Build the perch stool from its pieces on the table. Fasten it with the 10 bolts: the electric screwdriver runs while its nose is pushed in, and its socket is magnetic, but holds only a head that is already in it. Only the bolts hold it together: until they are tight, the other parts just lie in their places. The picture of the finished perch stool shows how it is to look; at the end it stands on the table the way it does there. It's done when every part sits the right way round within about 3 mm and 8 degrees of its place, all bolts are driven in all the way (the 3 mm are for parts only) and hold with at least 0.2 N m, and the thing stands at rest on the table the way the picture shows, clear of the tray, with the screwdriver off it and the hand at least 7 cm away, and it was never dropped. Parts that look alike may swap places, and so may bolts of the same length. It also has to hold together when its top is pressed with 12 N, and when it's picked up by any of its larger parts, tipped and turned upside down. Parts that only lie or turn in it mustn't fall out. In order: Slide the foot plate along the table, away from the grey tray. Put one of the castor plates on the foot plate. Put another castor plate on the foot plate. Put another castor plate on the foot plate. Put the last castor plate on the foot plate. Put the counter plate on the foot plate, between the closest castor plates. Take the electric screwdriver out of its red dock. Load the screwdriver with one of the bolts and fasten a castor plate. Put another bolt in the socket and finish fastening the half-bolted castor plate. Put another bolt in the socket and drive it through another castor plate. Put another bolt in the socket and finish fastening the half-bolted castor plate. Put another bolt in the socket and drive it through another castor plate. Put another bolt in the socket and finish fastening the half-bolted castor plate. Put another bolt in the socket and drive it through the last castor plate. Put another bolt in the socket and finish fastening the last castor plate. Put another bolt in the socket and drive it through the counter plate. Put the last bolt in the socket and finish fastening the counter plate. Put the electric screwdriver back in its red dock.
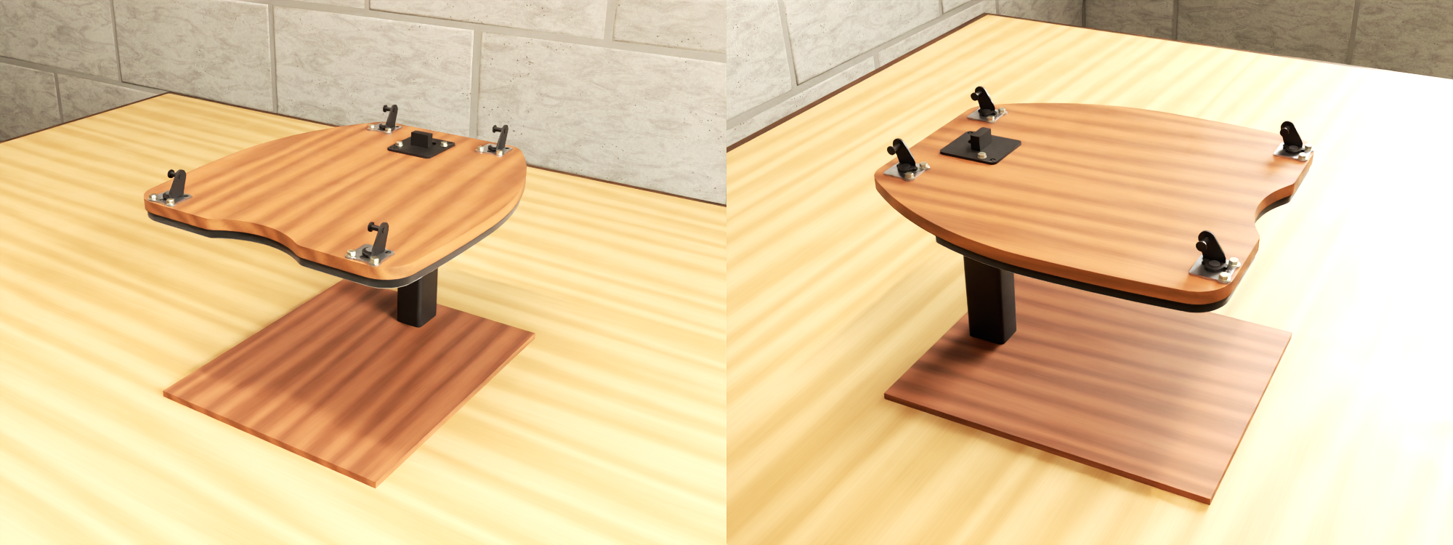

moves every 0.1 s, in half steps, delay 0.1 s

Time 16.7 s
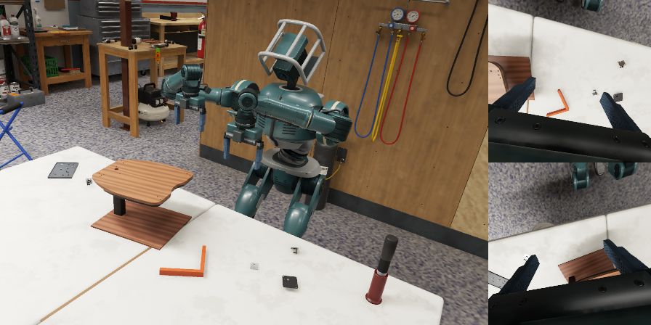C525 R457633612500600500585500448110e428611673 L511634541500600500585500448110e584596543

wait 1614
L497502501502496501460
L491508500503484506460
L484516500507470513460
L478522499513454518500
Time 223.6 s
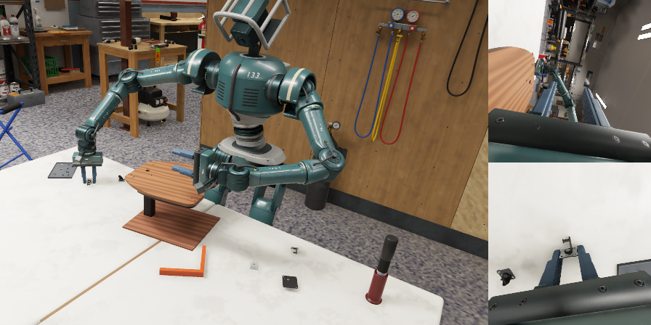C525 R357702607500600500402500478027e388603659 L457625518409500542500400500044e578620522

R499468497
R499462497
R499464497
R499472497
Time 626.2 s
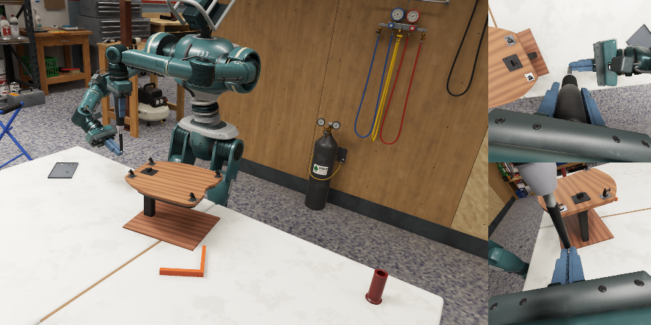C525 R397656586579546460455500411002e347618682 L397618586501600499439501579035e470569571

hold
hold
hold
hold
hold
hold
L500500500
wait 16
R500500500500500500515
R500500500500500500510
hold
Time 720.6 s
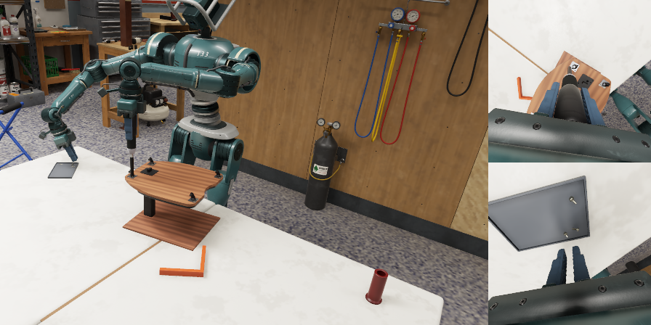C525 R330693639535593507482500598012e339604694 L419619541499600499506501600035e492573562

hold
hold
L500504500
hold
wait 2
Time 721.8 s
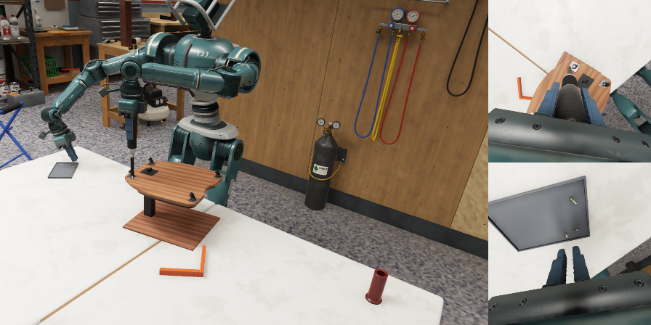C525 R330693639535593507482500598012e339604694 L420619541499600499506501600035e493573562

L498500499
L503500499
L506502501
L504502505
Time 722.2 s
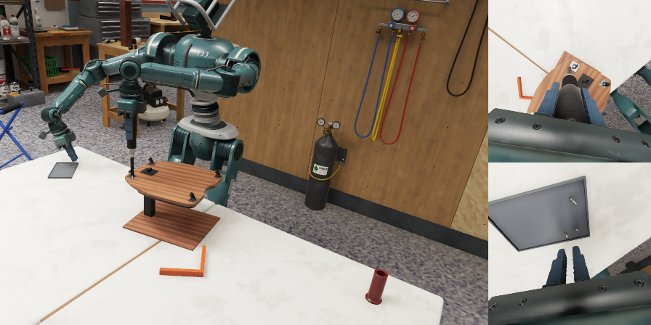C525 R330693639535593507482500598012e338604694 L420619541499600499506501600035e492573562

L501502507
hold
L500502500
L501498498
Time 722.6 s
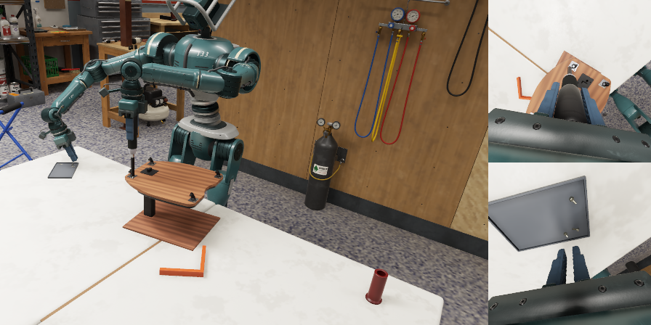C525 R330693639535593507482500598012e338604694 L420620542499600498506502600035e493573562

L501498498
hold
hold
hold
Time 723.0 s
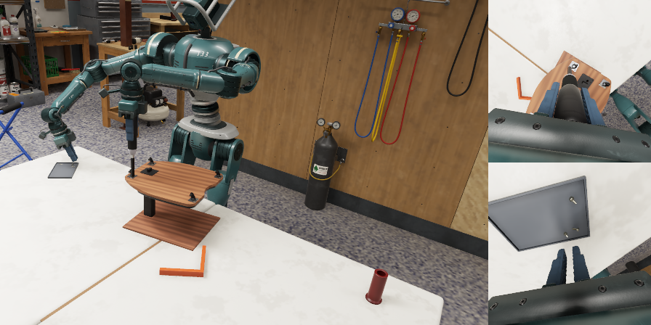C525 R330693639535593507482500598012e339604694 L420620541499600499506501600035e493573562

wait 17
R500504500 L500504500
R500510500 L499510502
R502516501 L499512502
R502520501500498500500 L500514500
R500522500 L500514500
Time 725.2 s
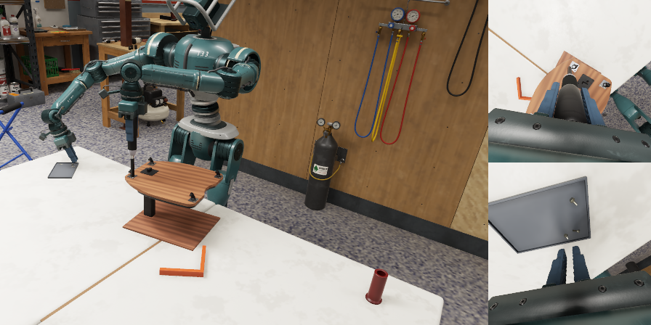C525 R330694639535593507482500598012e339605694 L420621541499600499506502600035e493574562

R499522497
R499520497 L500510500
R498516499
R498512499 L500510500
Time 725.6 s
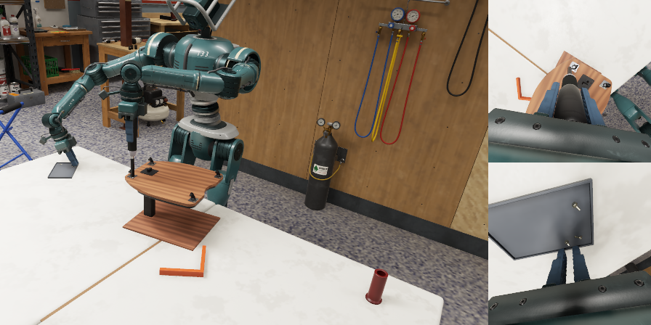C525 R330699639535593507481500598012e340607691 L420622541499600499506501600035e492574562

R498508499
hold
R500502500 L500510500
R500500500500500500488
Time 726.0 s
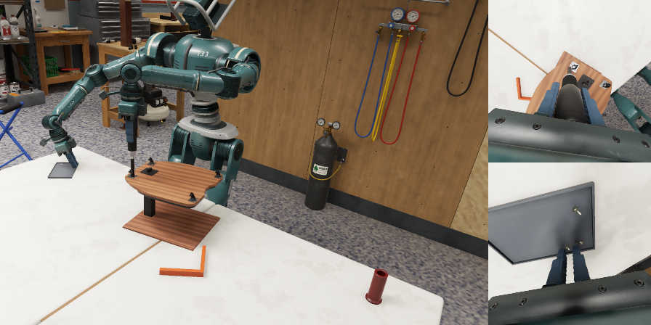C525 R330701639535593507481500598012e341608690 L420622541499600499506501600035e492574562

hold
hold
hold
hold
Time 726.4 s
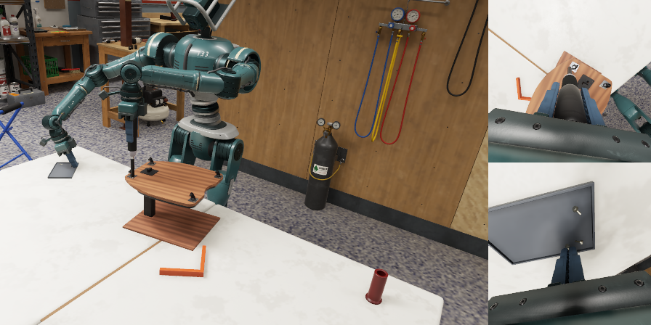C525 R330701639535593507481500598001e341608690 L420622541499600499506501600035e492574562

hold
hold
hold
hold
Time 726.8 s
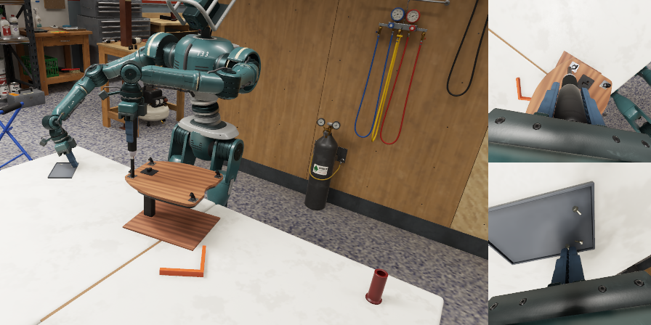C525 R330701639535593507481500598002e341608690 L420622541499600499506501600035e492574562

L500510500
hold
R499488497
R499476497
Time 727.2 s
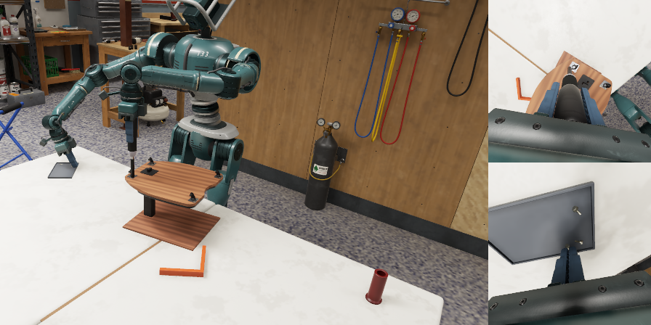C525 R330701639535593507481500598002e341608690 L420622541499600499506501600035e492574562

R498468499
R500468500
R500472500
R500478500 L498510499
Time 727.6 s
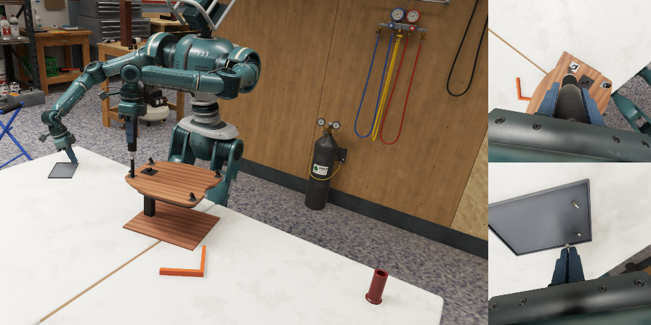C525 R330695639535593507481500598002e339605693 L420622541499600499506501600035e492574562

R500488500
L501508498
L501508498
hold
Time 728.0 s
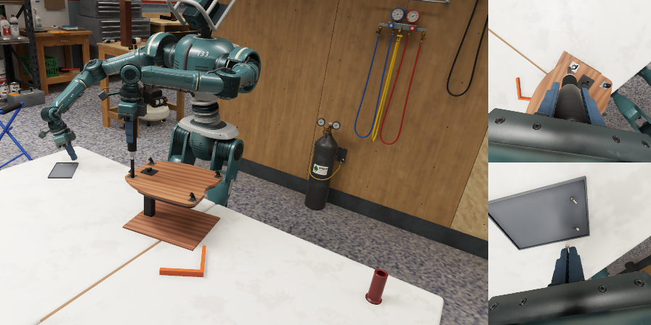C525 R330692639535593507481500598002e338604694 L420622541499600499506501600035e492574562

hold
hold
hold
hold
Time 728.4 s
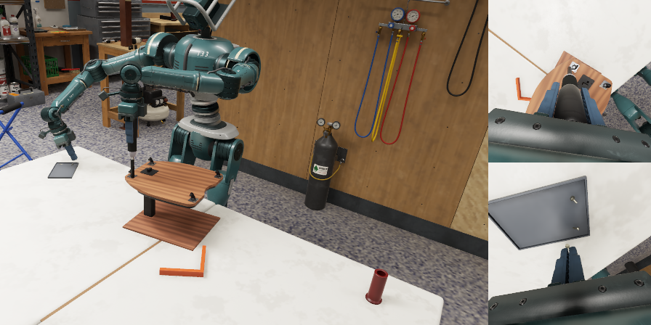C525 R330692639535593507481500598002e338604694 L420622541499600499506501600035e492574562

hold
L500508500
hold
hold
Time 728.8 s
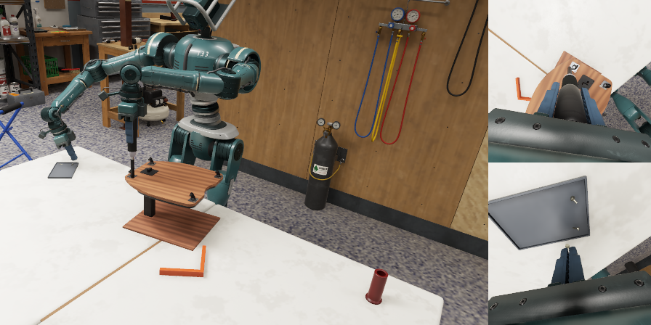C525 R330692639535593507481500598002e338604694 L420622541499600499506501600035e492574562

hold
L500510500
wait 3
L500506500
L500498500
L498486499
L498472499
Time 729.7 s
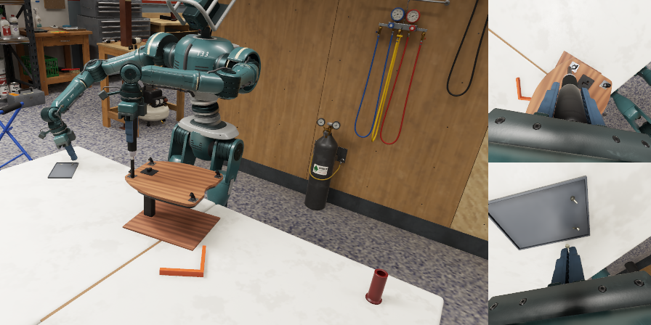C525 R330692639535593507481500598002e338604694 L420622541499600499506501600035e492574562

L500454500
L502454501
L502464501
L501474498
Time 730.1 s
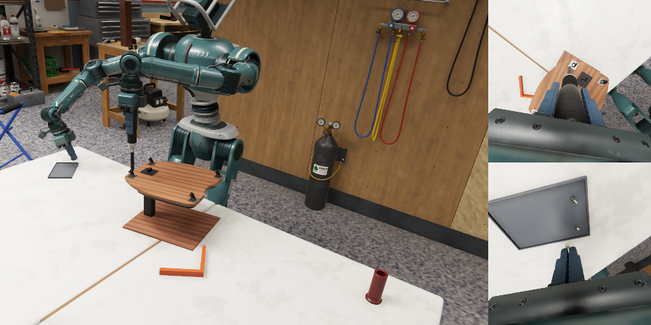C525 R330692639535593507481500598002e338604694 L420614541499600499506501600035e492571562

L501480498
hold
hold
hold
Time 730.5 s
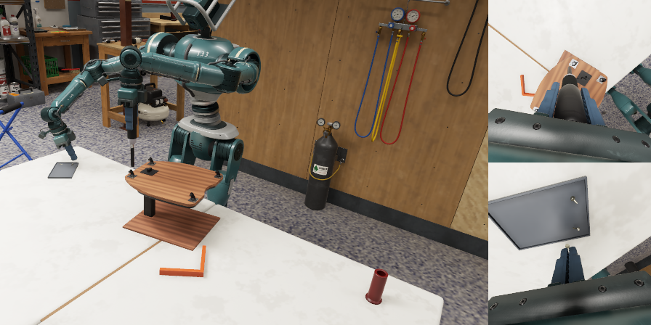C525 R330692639535593507481500598002e338604694 L420611541499600499506501600035e492569562

hold
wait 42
R507496495497492498500 L498494503
R519490486490480494500 L495492509500502500500
R535482474481466489500 L492488518500504500500
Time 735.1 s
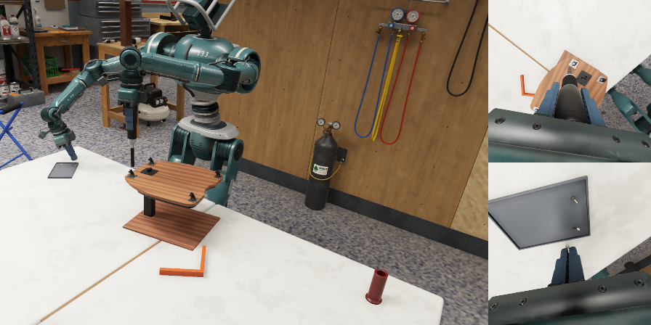C525 R330692639535593507479501598002e338604694 L420611541499600499506501600035e491569563

R548474463472452484500 L487484527500506500500
R561466452464440482500 L482482536500508500500
R570462445458432481500 L478482543500508500500
R572462444453430481500 L477484549500510500500
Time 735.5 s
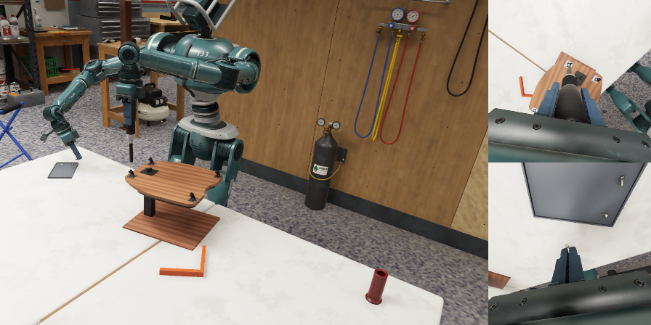C525 R340686631543590502449522583002e339604693 L417608546499600499510501599035e490567563

R571462446451428482500 L473486553500510500500
R570464445447430484500 L472490555500510500500
R569466442446434486500 L473494556500510500500
R571464441443434487500 L473498561500512500500
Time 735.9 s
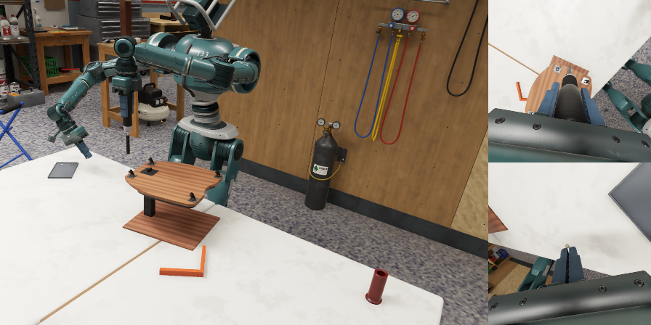C525 R355679620554584497422552536002e339606690 L412606557499600499517501599035e486566565

R570464443441436488500 L470506561500512500500
R569462442438438488500 L466510561502512501500
R564462442437440490500 L468510553500510500500
R567462441434442491500 L473510549500510500500
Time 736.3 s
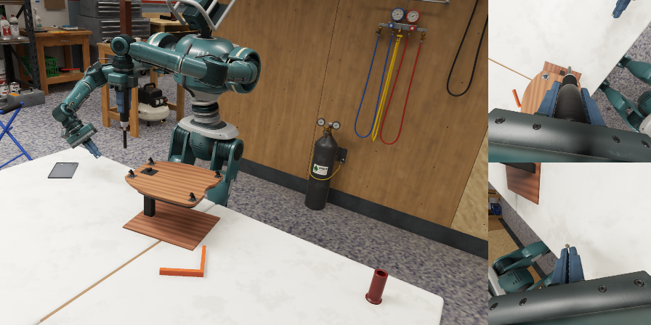C525 R370671607565576491425561474002e342609685 L405607569499600499526501597035e480566567

R571464441433444493500 L478512547500508500500
R569464447435448494500 L482514540500506500500
R565460449436452496500 L485514535500506500500
R555464455442460497500 L489514528500506500500
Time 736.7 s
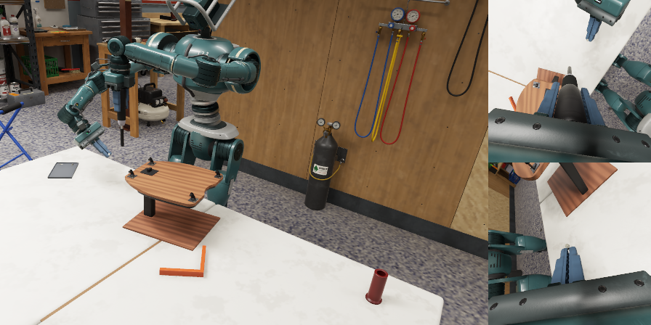C525 R384663595574566485450539423002e346614677 L400610579499600499531501595035e474567569

R547472460451468498500 L489512524500506500500
R538480469461476497500 L491510520
R528486479471482498500 L493506517500504500500
R516492488482490499500 L496504511
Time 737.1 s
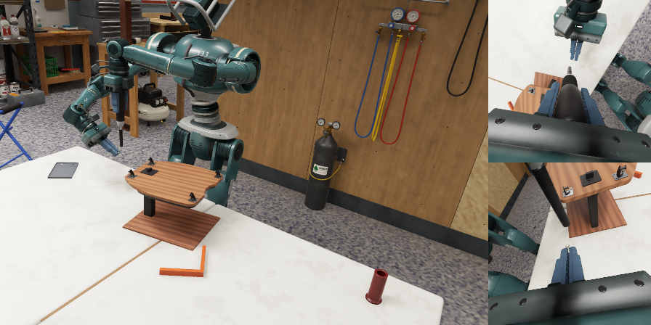C525 R394657587579558481472508404002e350617672 L398613584499600499535501594035e471569570

R507496495493496501500
hold
hold
hold
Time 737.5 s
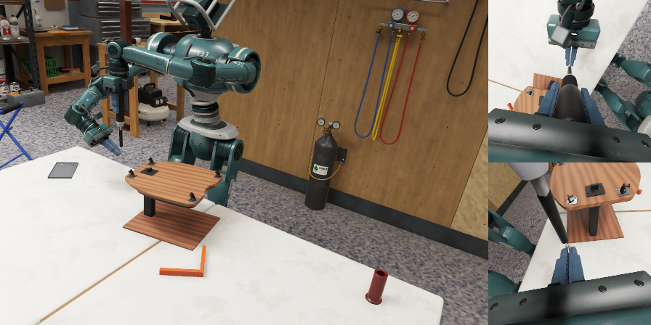C525 R396656585580556481476500403002e350618671 L397614586499600499536501593035e471569571

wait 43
L499502497
L500508496
L500512496
R499498502 L501514498
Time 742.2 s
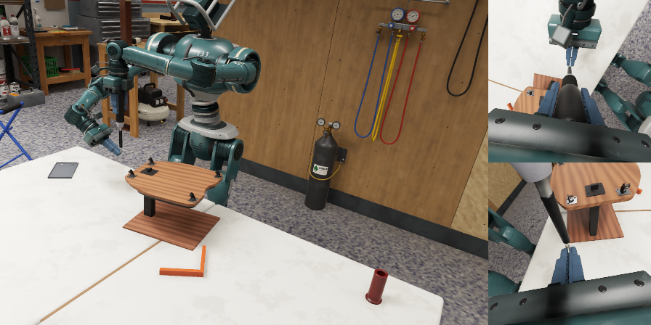C525 R396656585580556481476500403002e350618671 L397615585499600499536501593035e471570571

L501510503
R500500500 L500506504
L497502505
L497502505
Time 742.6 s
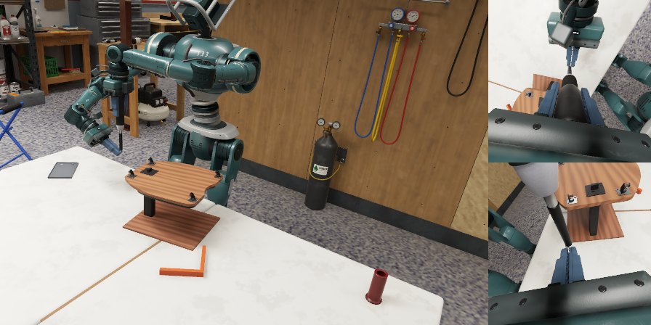C525 R396656586580556481476500403002e350618671 L397617585499600499536501593035e471571570

L496500503
R500496500 L498500499
L501498498
hold
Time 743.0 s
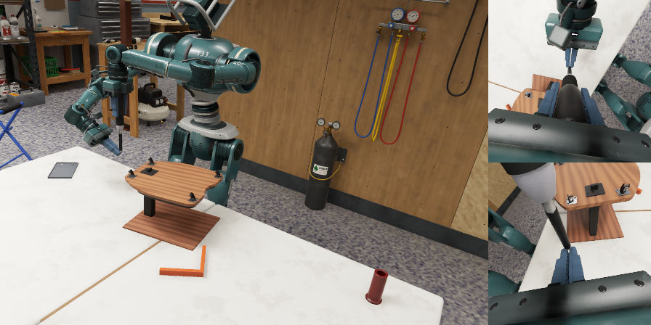C525 R396656585580556481476500403002e350618671 L397617586500600499536501593035e470571571

L503498502
L504500505e504492497
L503500504
L500500500
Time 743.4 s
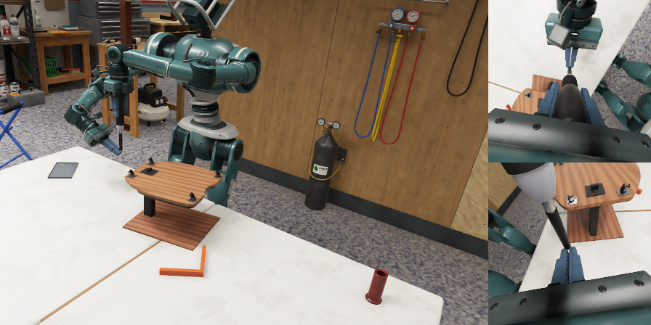C525 R396656586580556481476501403002e351617671 L397617586499600499536502593035e471571570

L498502499
hold
hold
hold
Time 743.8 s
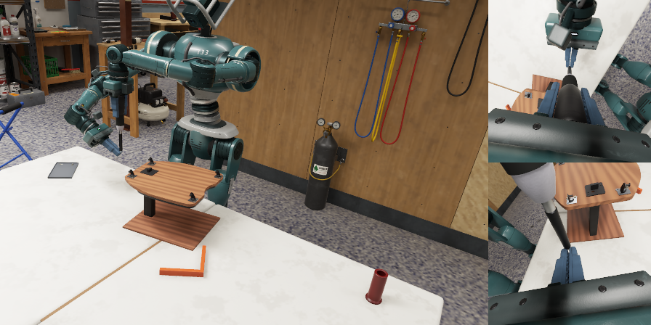C525 R396656585580556481476501403002e351617671 L397618586499600499536501593035e471570571

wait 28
R500500500498500499514
R500500500498500499510
R500500500500500500500
hold
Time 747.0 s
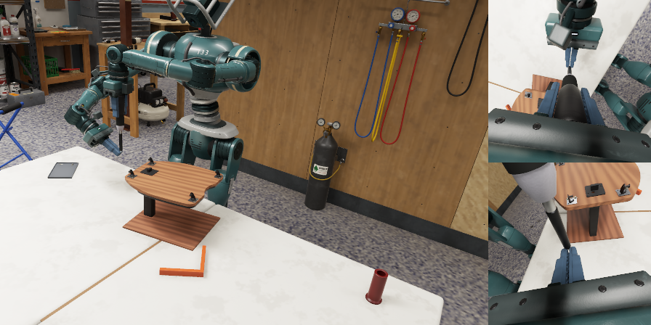C525 R396656585580556480476500403002e351617671 L397618586499600499536501593035e471570571

hold
hold
R492496502 L500492500
R476488507 L500482500
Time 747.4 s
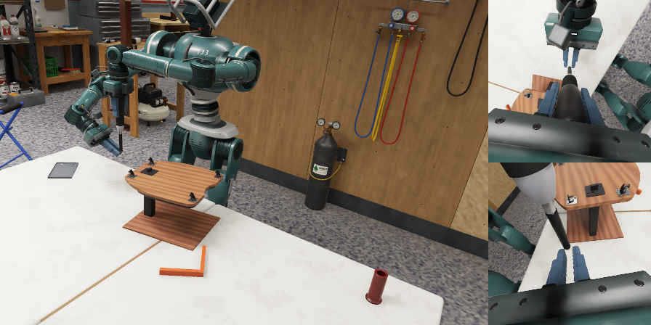C525 R396656585580556481476500403012e351617671 L397618586499600499536501593035e471570571

R453486519498498503500 L503472495
R434498537491492511500 L508466486
R421516552485482524500 L515462474
R418536562477474533500 L524460461
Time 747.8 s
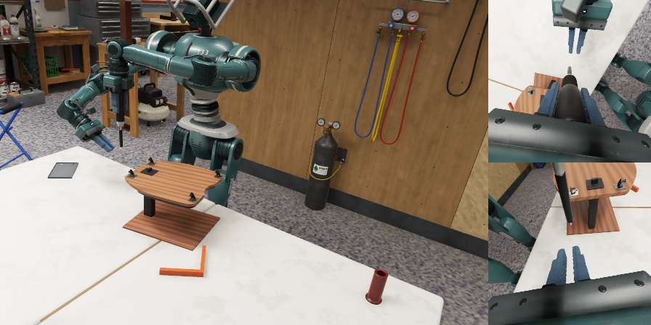C525 R385654591578560481480495402012e348614675 L398612584499600499536501593035e471568570

R417548566473466540500 L533464452
R420556570473460544500 L537470445
R421556568474454547500 L537478441
R416560568476450548500 L537490438
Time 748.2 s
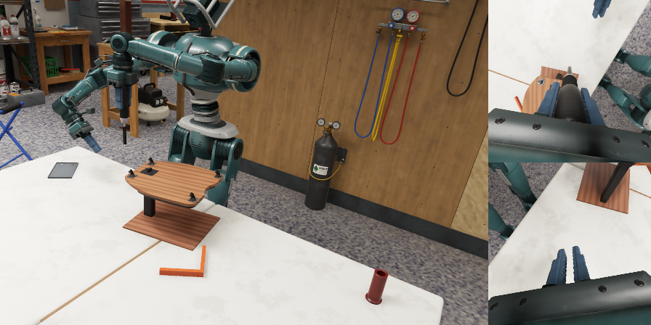C525 R368665604562577486510474404012e343611685 L405605574499600499536501593035e478565567

R415558567477446549500 L537502438
R416556570482442549500 L537508438
R416554570487442548500 L537512441
R417552571492442544500 L533514445
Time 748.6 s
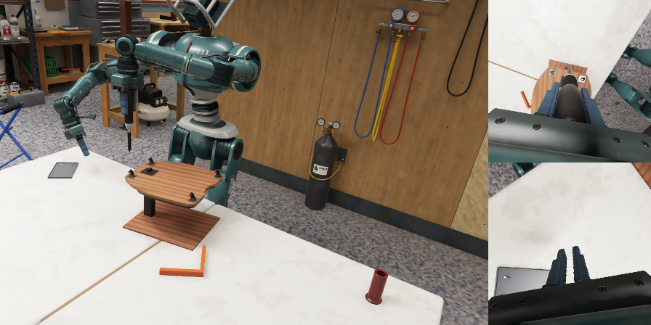C525 R350677619536593492556472422012e341607694 L413606561499600499536501593035e486565564

R417552571497444539500 L530516450
R423548569499450534500 L525514459
R433544563501460528500 L521514466
R442536555502468522500 L517512470
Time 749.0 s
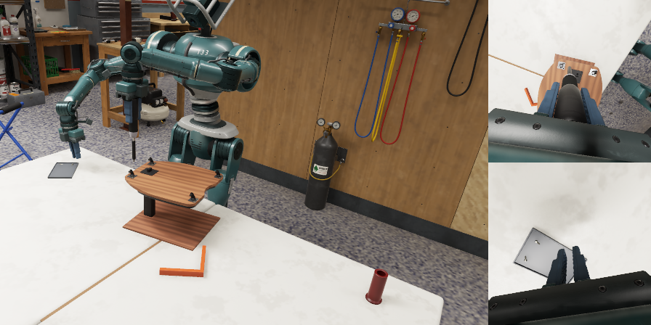C525 R333687633511599498586489450012e340605702 L419610551499600499536501593035e492567562

R455528539503478515500 L514508476
R466520524503484511500 L509506480
R480514516501490507500 L507504488
R492506507
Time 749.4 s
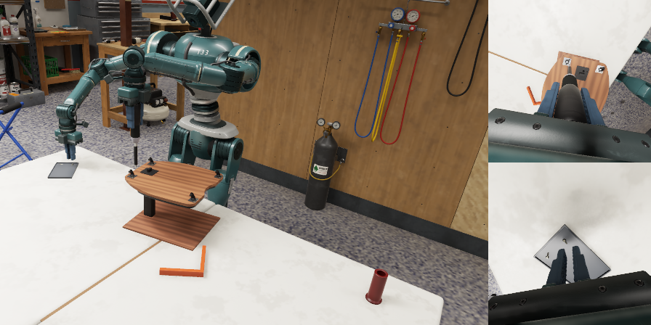C525 R324693640501600500593499464012e340604705 L421612546499600499536501593035e494569562

hold
hold
hold
hold
hold
R500500500
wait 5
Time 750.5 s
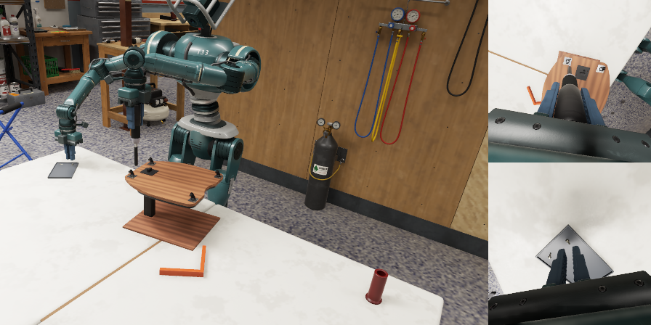C525 R324693641500600500594500465012e340604706 L422612546499600499536501593035e495569562

hold
hold
hold
hold
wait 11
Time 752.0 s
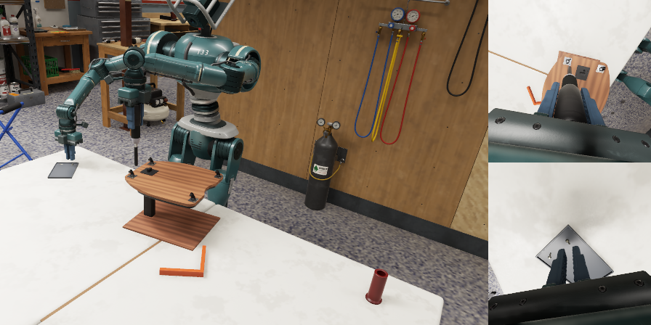C525 R324693641500600500594500465012e340604706 L422612546499600499536501593035e495569562

hold
hold
hold
hold
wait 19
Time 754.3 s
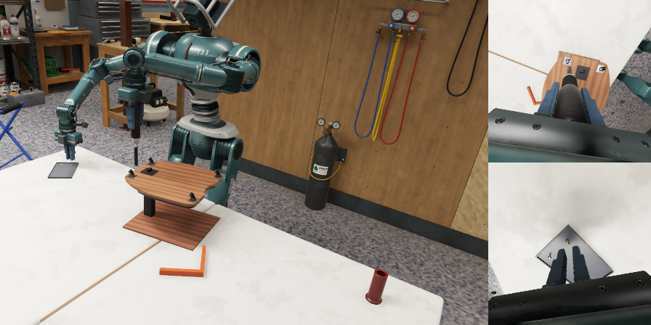C525 R324693641500600500594500465012e340604706 L422612546499600499536501593035e495569562

hold
hold
hold
hold
hold
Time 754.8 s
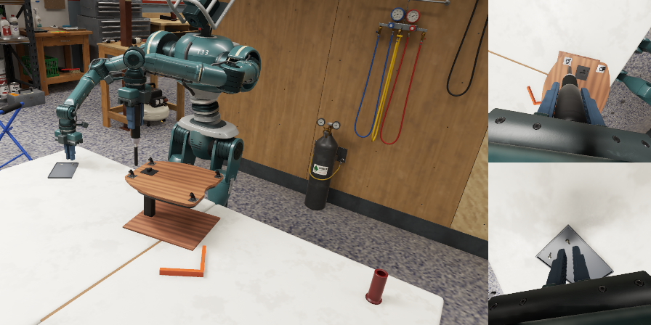C525 R324693641500600500594500465012e340604706 L422612546499600499536501593035e495569562

hold
hold
hold
hold
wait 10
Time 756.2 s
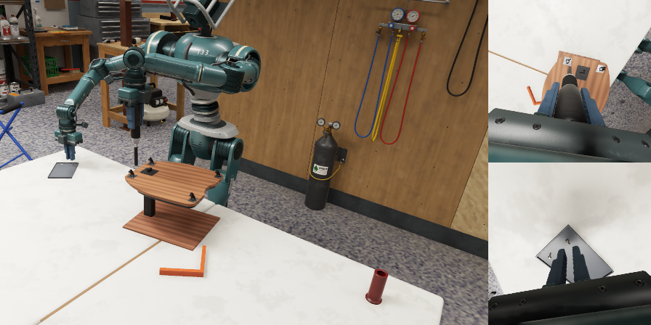C525 R324693641500600500594500465012e340604706 L422612546499600499536501593035e495569562

hold
hold
hold
hold
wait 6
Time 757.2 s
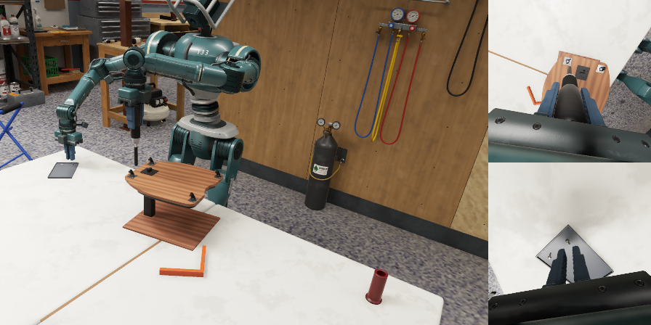C525 R324693641500600500594500465012e340604706 L422612546499600499536501593035e495569562

hold
hold
hold
hold
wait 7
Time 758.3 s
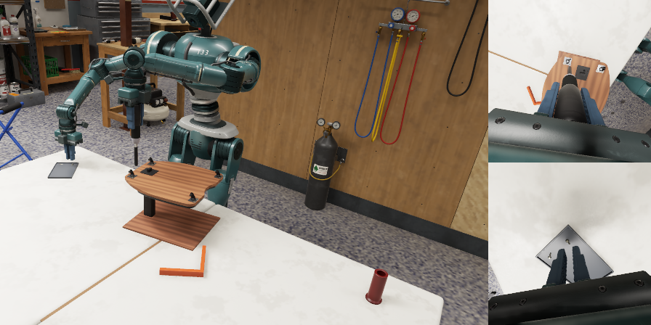C525 R324693641500600500594500465012e340604706 L422612546499600499536501593035e495569562

hold
hold
hold
hold
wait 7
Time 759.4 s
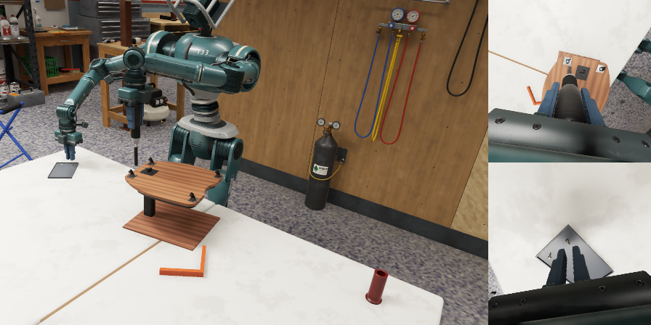C525 R324693641500600500594500465012e340604706 L422612546499600499536501593035e495569562

hold
hold
hold
hold
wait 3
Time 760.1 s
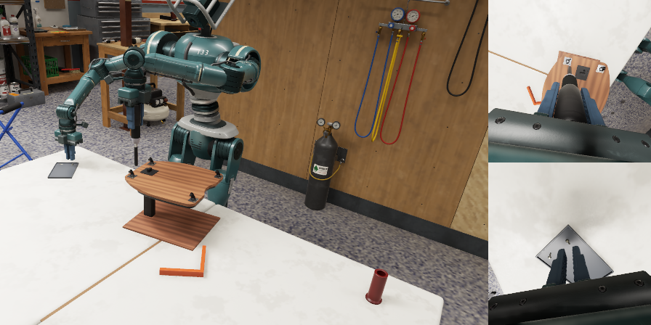C525 R324693641500600500594500465012e340604706 L422612546499600499536501593035e495569562

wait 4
L500500500
L501502498
L501508498
L501514498
L500518500
